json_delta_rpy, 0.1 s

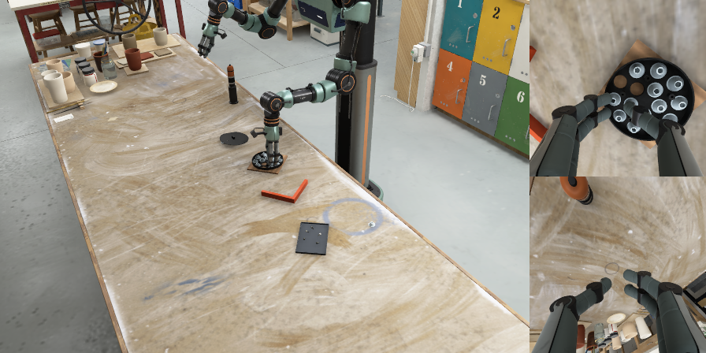R 503 -360 255, 36 -10 -93, 74 64 22, 16, tips 0 -17 146, 12 16 147, -12 16 147. L 519 329 39, 13 12 -98, -21 -97 -15, 16, tips 0 17 146, 12 -16 146, -12 -16 146. Base. Camera 1237 1830 1108, -34 -75 -57, -89 45 -6

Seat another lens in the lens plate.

{"left": {"position": {"x": -0.5, "y": -0.9, "z": 0.0}}}
